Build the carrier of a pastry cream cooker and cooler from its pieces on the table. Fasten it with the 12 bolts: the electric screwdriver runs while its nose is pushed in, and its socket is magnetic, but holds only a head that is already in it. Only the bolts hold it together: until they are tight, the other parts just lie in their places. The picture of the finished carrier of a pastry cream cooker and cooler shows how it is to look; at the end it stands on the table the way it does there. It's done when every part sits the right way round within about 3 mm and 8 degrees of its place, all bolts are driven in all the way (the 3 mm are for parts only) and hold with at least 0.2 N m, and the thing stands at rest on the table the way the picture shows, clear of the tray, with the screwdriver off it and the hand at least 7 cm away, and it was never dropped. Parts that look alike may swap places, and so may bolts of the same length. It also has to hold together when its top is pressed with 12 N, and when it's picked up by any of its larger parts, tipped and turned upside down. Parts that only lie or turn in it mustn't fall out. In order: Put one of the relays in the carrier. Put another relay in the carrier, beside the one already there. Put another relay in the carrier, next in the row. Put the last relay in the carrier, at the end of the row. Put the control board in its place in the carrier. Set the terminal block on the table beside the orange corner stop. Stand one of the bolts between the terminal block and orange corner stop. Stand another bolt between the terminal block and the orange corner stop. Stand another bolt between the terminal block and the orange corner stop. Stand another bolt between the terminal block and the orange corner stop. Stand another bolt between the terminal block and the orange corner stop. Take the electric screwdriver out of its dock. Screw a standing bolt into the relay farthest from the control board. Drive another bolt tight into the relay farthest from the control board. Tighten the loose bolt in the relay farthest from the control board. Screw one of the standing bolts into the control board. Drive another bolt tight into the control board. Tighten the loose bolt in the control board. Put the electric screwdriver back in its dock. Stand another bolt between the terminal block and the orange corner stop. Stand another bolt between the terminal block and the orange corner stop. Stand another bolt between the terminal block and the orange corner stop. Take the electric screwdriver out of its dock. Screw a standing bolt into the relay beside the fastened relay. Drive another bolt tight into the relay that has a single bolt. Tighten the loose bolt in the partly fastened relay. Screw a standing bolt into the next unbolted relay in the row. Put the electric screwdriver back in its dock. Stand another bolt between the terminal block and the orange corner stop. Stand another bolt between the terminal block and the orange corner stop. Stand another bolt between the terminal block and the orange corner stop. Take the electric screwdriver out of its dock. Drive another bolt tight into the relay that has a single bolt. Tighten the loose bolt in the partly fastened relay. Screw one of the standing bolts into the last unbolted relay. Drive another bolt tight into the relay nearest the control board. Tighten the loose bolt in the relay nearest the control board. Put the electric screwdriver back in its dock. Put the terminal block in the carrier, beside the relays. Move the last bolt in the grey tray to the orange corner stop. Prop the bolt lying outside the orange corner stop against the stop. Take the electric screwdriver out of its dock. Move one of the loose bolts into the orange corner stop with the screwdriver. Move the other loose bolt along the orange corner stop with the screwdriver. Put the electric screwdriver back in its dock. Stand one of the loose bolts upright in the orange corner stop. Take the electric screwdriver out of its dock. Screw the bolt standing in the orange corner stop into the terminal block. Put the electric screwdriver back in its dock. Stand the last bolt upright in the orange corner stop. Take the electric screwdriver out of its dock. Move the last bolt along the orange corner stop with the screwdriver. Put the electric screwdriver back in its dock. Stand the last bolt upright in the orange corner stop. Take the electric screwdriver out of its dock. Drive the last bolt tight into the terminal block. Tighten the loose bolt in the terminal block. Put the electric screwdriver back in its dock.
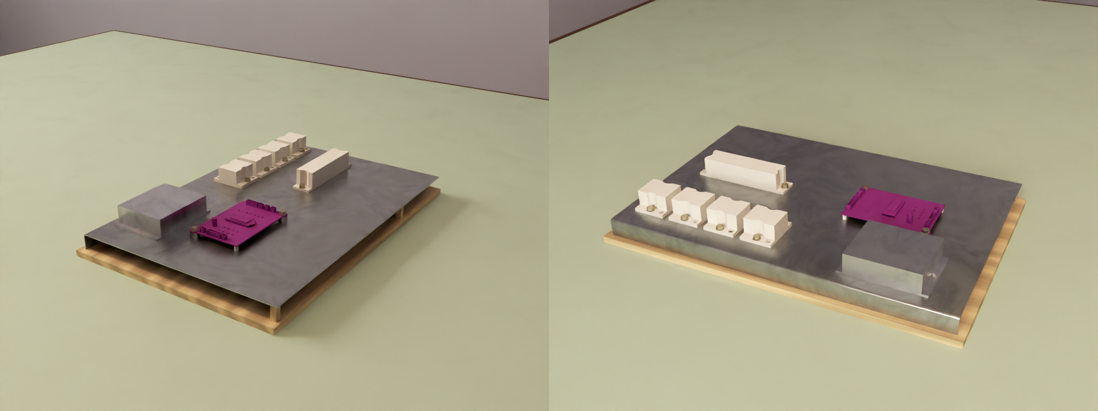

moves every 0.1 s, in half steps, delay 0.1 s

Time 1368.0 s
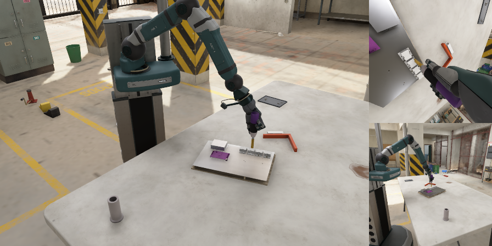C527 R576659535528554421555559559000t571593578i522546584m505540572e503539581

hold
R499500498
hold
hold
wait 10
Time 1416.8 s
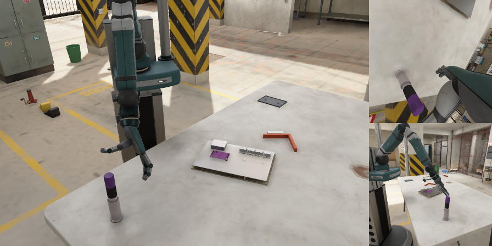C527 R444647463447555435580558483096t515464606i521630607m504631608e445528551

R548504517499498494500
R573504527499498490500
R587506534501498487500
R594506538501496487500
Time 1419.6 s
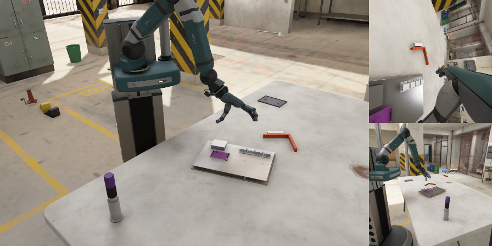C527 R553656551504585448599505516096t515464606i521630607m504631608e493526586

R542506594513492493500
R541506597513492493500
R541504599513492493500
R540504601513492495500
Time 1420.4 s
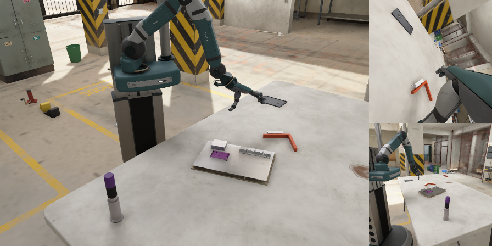C527 R571659592517592466596492527096t515464606i521630607m504631608e502529604

R522508604516494496500
R520506604516492498500
R518504605516492498500
R514506604516494498500
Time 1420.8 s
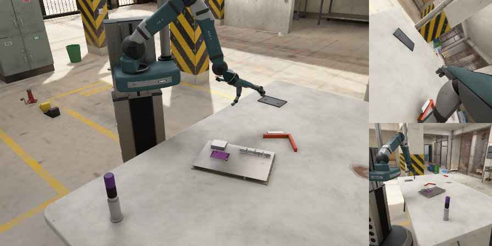C527 R577660617521595479594486531096t515464606i521630607m504631608e505532616

R511506602516494498500
R506506604516494500500
R499506603516494500500
R495506604516494500500
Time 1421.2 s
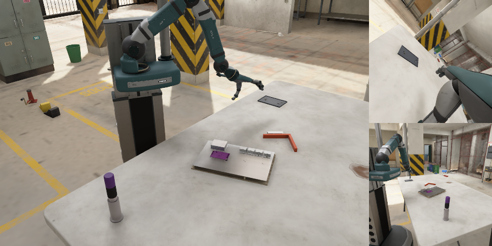C527 R579662636522597489593482533096t515464606i521630607m504631608e506534623

R497508604515494500500
R493508597515494500500
R489508587515496502500
R487506571511496501500
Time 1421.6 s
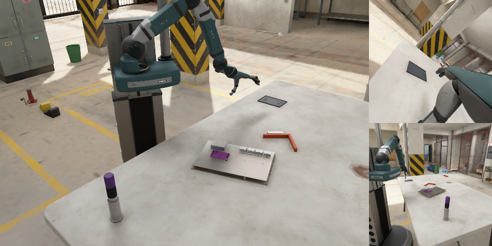C527 R578663661522598502591479535096t515464606i521630607m504631608e506538635

R490502552509496502500
R495500530
hold
hold
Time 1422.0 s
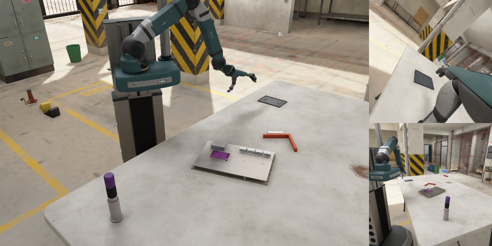C527 R577664670521598507591478535096t515464606i521630607m504631608e506539639

hold
hold
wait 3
R500500498 B498500496
R503500489500502500500 B493500488
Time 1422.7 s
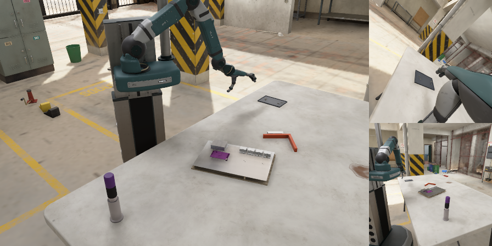C527 R577664670521598508591478535096t515464606i521630607m504631608e506539639

R507498478500506500500 B487500479
R506498469500506500500 B481500470
R507500465500508500500 B476501462
R506500460500508500500 B472501454
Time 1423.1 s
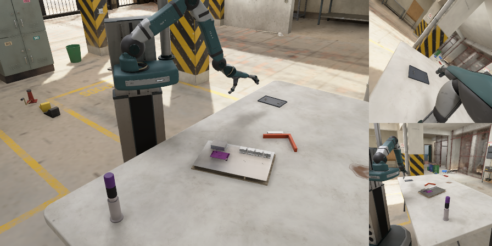C527 R579664661521598506594478525096t515464606i521630607m504631608e506539638

R504500463500508500500 B468502448
R501500465499506498500 B463502441
R501500467499506498500 B459502435
R497500472500506500500 B456503430
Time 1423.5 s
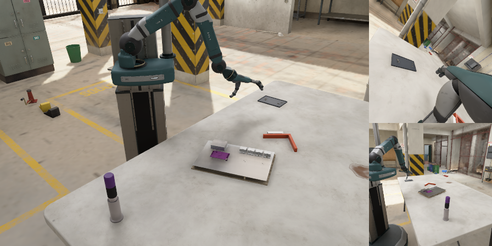C527 R579664641523597500597477501096t515464606i521630607m504631608e503539637

R495500471500506500500 B454503424
R495500474500504500500 B452504423
R494500482500504500500 B450504420
R495500488 B449504421
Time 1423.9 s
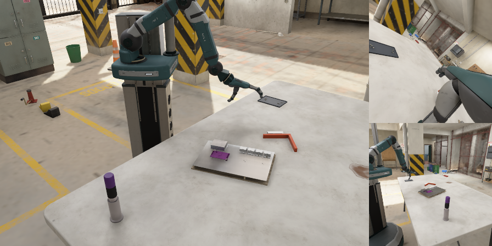C527 R574664624522597495595478477096t515464606i521630607m504631608e500539637

B449504420
R498500496 B450504420
B451504422
R502500501 B452504424
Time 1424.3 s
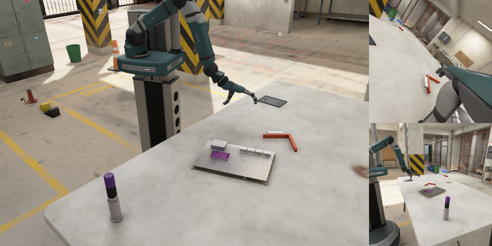C527 R565664611520597489586477454096t515464606i521630607m504631608e497539642

R506500506500498500500 B455503428
R508500509 B458503433
R512500512500496500500 B461503438
R516500513500496500500 B465503444
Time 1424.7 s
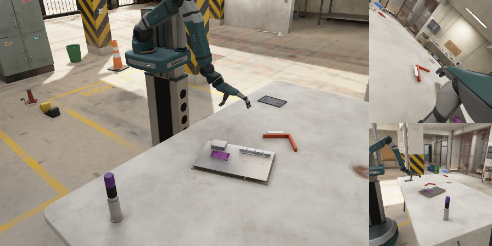C527 R556664604517597485574478436096t515464606i521630607m504631608e497539650

R522500517500494500500 B469502452
R523500520500494500500 B474502460
R527498522500494500500 B479501467
R528498522500494500500 B484501475
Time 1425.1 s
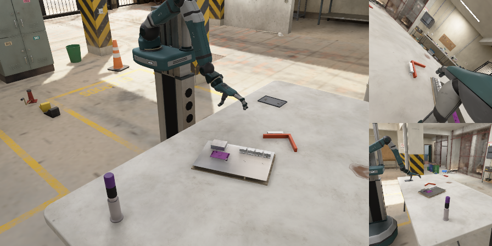C527 R555664603515597484568478430096t515464606i521630607m504631608e499539655

R528500523500492500500 B489501483
R528500522500492500500 B495501491
R528500522500494500500 B496501497
R523500519500494500500 B489501498
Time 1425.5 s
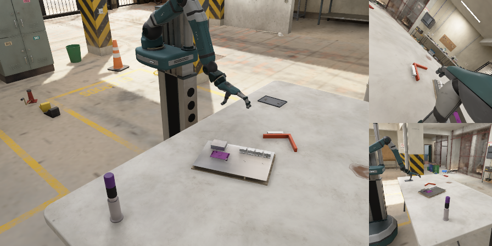C527 R560664607516597484569478432096t515464606i521630607m504631608e502539658

R515500515 B478501498
R512500513500498500500 B467501502
R512500512500498500500 B458500506
R510500510500498500500 B451500506
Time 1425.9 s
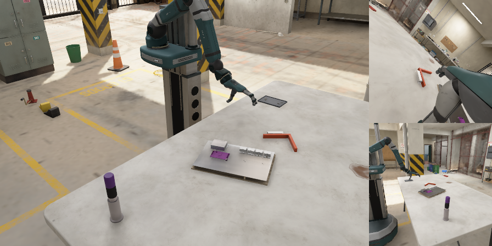C527 R572664617516597485571478433096t515464606i521630607m504631608e514540668

R507500507 B444500505
B438500505
B435499505
R500498502 B434499505
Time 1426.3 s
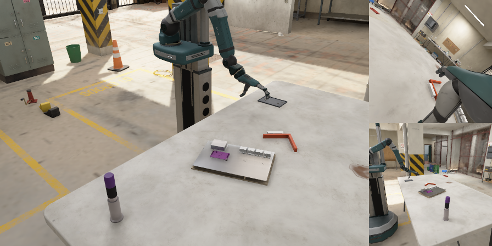C527 R594664636516597485571478433096t515464606i521630607m504631608e534540686

B433499503
R496500499 B435499502
R496500499 B439499502
R495500497 B445499501
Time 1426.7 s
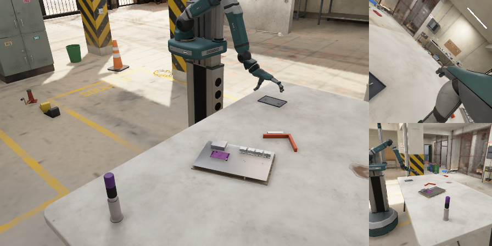C527 R615664655516597485571478434096t515464606i521630607m504631608e556539704

B451499500
R496500497 B459499500
R496500497 B468499499
R495500497 B478499498
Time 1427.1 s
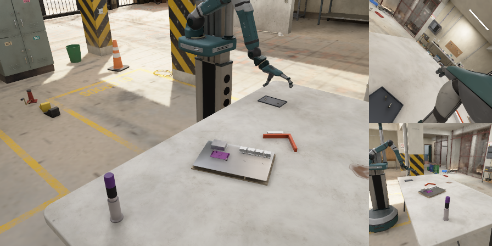C527 R628664666516597484572478434096t515464606i521630607m504631608e568539714

R495498497500502500500 B489499498
R496498497
hold
R500500500500500500500
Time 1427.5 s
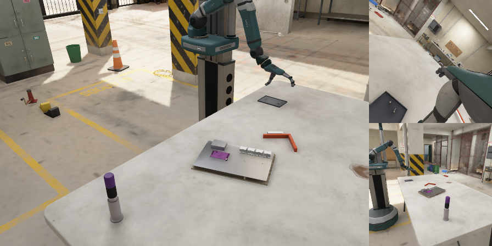C527 R630664668516597485571478433096t515464606i521630607m504631608e572539718

R504500503
hold
hold
hold
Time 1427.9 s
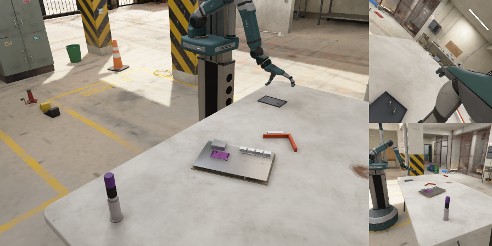C527 R630664668516597485571478433096t515464606i521630607m504631608e572539718

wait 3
B500500500
hold
E501500
E509501
E527505
E552511
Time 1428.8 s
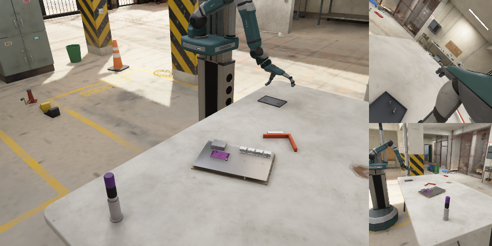C527 R630664668516597485571478433096t515464606i521630607m504631608e572539718

E579517
E606522
E629527
E647530
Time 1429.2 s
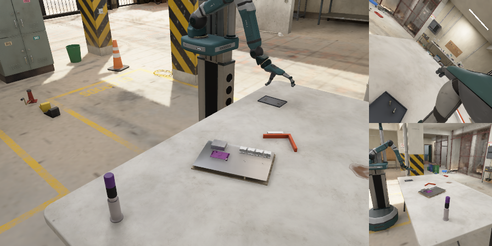C527 R630664668516597485571478433096t515464606i521630607m504631608e572539718

E661533
E670535
E673536
E670536
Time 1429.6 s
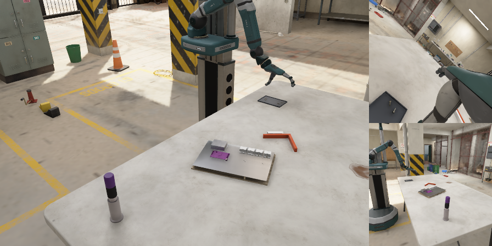C527 R630664668516597485571478433096t515464606i521630607m504631608e572539718

E661534
E647531
E628526
E605522
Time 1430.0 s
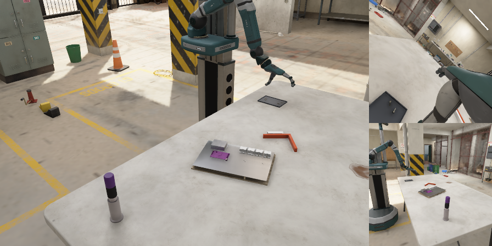C527 R630664668516597485571478433096t515464606i521630607m504631608e572539718

E577516
E548510
hold
hold
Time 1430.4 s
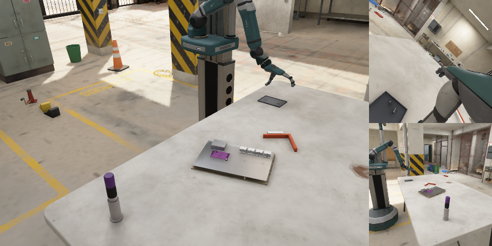C527 R630664668516597485571478433096t515464606i521630607m504631608e572539718

hold
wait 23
Rt500505505i500491507m500491507
Rt500512510i500487510m500487510
Ri500487510m500487510
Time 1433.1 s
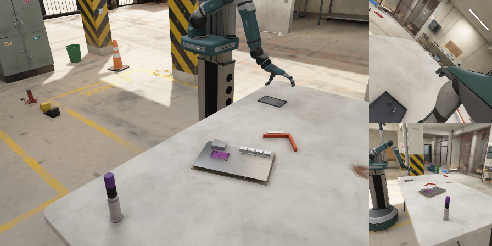C527 R630664668516597485571478433096t515466608i521626610m504627612e572539718

Rt500510507i500488509m500488509
Rt500506504i500488508m500488508
Rt500505502i500487507m500488506
Rt500504502i500485505m500487503
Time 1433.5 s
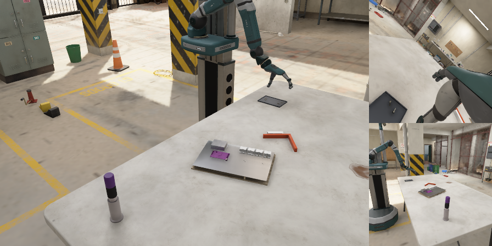C527 R630664668516597485571478433096t515478618i521611622m504611623e572539718

Rt500505502i500486502m500487501
Rt500507504i500492501m500489500
Rt500508504i500496500m500494500
Rt500511504i500498500m500497500
